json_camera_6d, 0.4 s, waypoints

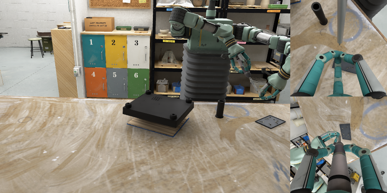R 559 -153 1338, 45 89 -12, 22 1 97, 23, tips 0 -19 146, 19 11 146, -16 8 146. L 639 -1 1311, -37 68 63, 26 -58 77, 0, tips 0 4 145, 5 0 145, -4 -5 146. Base. Camera 641, 1 -93 -38
{"right": {"position": [0.559, -0.153, 1.338], "rotation": [-0.867, 0.460, 0.193, 0.224, 0.014, 0.974], "gripper": 0.023, "thumb": [0.000, -0.019, 0.146], "index": [0.019, 0.011, 0.146], "middle": [-0.016, 0.008, 0.146]}, "left": {"position": [0.639, -0.001, 1.311], "rotation": [-0.891, -0.451, -0.041, 0.259, -0.581, 0.772], "gripper": 0.000, "thumb": [0.000, 0.004, 0.145], "index": [0.005, 0.000, 0.145], "middle": [-0.004, -0.005, 0.146]}, "base": [0.000, 0.000, 0.000]}

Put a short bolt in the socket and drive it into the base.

{"right": {"position": [0.459, -0.154, 1.318], "rotation": [-0.910, 0.361, 0.202, 0.194, -0.057, 0.979], "gripper": 0.022, "thumb": [0.002, 0.009, 0.129], "index": [-0.021, -0.012, 0.110], "middle": [0.021, -0.008, 0.118]}, "left": {"position": [0.661, 0.010, 1.309], "rotation": [-0.713, -0.618, 0.330, 0.615, -0.327, 0.717], "gripper": 0.008, "thumb": [0.000, 0.012, 0.146], "index": [0.011, -0.006, 0.146], "middle": [-0.010, -0.006, 0.146]}, "base": [0.000, 0.000, 0.000]}
